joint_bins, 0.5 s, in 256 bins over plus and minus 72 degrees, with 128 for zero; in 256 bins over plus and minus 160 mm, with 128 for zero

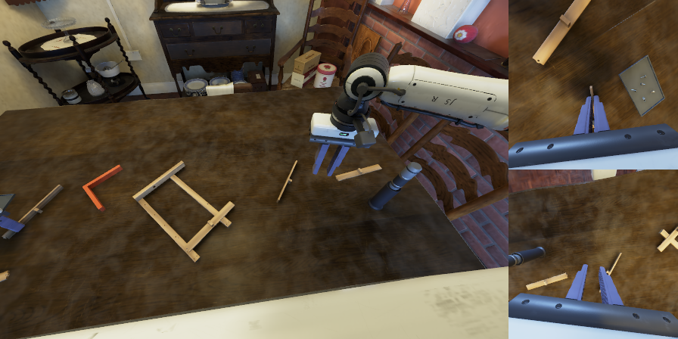R joints 84 53 -88 108 -94 89 -108, 440 -239 167, 0 0 -100, 29 96 0, 28. L joints 34 58 -25 48 52 -73 -46, 452 687 21, 9 21 -97, 40 89 23, 5. Torso joints 389. Base. Head -7 53. Camera 144 -9 590, 60 -8 -80, -13 -99 0

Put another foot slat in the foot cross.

128 128 128 128 128 128 128 55 128 131 129 134 129 123 130 0 128 128 128 128 128 128
